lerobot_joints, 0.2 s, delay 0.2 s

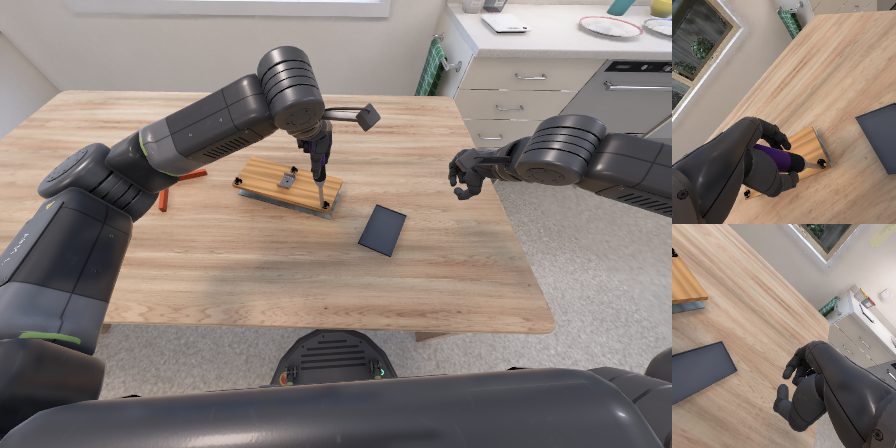R joints 112 76 -110 129 59 -64 61, 433 -299 162, 0 0 -100, 100 0 0, 1, tips 17 35 106, 18 59 107, 6 43 74, -10 40 66, -21 39 60. L joints 84 19 -69 105 52 -98 60, 488 8 204, -6 8 -100, -97 23 8, 33, tips 15 -22 125, 24 -70 125, 6 -71 125, -10 -40 66, -21 -39 59. Torso joints 245. Base. Head -3 53. Camera 106 -6 559, 53 -3 -85, -6 -100 0
{"right_j1.pos": 112.0, "right_j2.pos": 76.5, "right_j3.pos": -109.7, "right_j4.pos": 129.2, "right_j5.pos": 59.5, "right_j6.pos": -64.4, "right_j7.pos": 60.8, "right_grip.pos": 1, "right_thumb_x.pos": 17.5, "right_thumb_y.pos": 34.8, "right_thumb_z.pos": 106.2, "right_index_x.pos": 18.3, "right_index_y.pos": 58.8, "right_index_z.pos": 107.5, "right_middle_x.pos": 6.1, "right_middle_y.pos": 43.3, "right_middle_z.pos": 74.1, "right_ring_x.pos": -9.5, "right_ring_y.pos": 40.3, "right_ring_z.pos": 65.5, "right_little_x.pos": -21.4, "right_little_y.pos": 39.3, "right_little_z.pos": 59.7, "left_j1.pos": 83.8, "left_j2.pos": 19.5, "left_j3.pos": -68.6, "left_j4.pos": 105.2, "left_j5.pos": 52.4, "left_j6.pos": -97.9, "left_j7.pos": 60.2, "left_grip.pos": 35, "left_thumb_x.pos": 15.3, "left_thumb_y.pos": -22.4, "left_thumb_z.pos": 125.0, "left_index_x.pos": 23.7, "left_index_y.pos": -70.3, "left_index_z.pos": 125.5, "left_middle_x.pos": 6.2, "left_middle_y.pos": -70.8, "left_middle_z.pos": 125.4, "left_ring_x.pos": -10.0, "left_ring_y.pos": -40.3, "left_ring_z.pos": 66.0, "left_little_x.pos": -21.4, "left_little_y.pos": -38.8, "left_little_z.pos": 59.4, "t1.pos": 244.8, "forward.pos": 0.0, "left.pos": 0.0, "turn_left.pos": 0.0, "pan.pos": -3.4, "tilt.pos": 52.8}

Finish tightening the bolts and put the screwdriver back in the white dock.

{"right_j1.pos": 112.0, "right_j2.pos": 76.4, "right_j3.pos": -109.6, "right_j4.pos": 129.2, "right_j5.pos": 59.5, "right_j6.pos": -64.5, "right_j7.pos": 60.8, "right_grip.pos": 1, "right_thumb_x.pos": 17.6, "right_thumb_y.pos": 34.9, "right_thumb_z.pos": 106.0, "right_index_x.pos": 18.1, "right_index_y.pos": 59.0, "right_index_z.pos": 107.5, "right_middle_x.pos": 6.1, "right_middle_y.pos": 43.2, "right_middle_z.pos": 73.5, "right_ring_x.pos": -9.5, "right_ring_y.pos": 40.4, "right_ring_z.pos": 65.1, "right_little_x.pos": -21.3, "right_little_y.pos": 39.3, "right_little_z.pos": 59.8, "left_j1.pos": 83.6, "left_j2.pos": 19.6, "left_j3.pos": -68.6, "left_j4.pos": 105.6, "left_j5.pos": 52.5, "left_j6.pos": -98.0, "left_j7.pos": 60.5, "left_grip.pos": 27, "left_thumb_x.pos": 14.8, "left_thumb_y.pos": -23.9, "left_thumb_z.pos": 124.0, "left_index_x.pos": 23.7, "left_index_y.pos": -62.4, "left_index_z.pos": 125.5, "left_middle_x.pos": 6.2, "left_middle_y.pos": -63.2, "left_middle_z.pos": 125.2, "left_ring_x.pos": -10.0, "left_ring_y.pos": -39.3, "left_ring_z.pos": 66.0, "left_little_x.pos": -21.3, "left_little_y.pos": -38.8, "left_little_z.pos": 59.4, "t1.pos": 244.7, "forward.pos": 0.0, "left.pos": 0.0, "turn_left.pos": 0.0, "pan.pos": -3.4, "tilt.pos": 52.9}
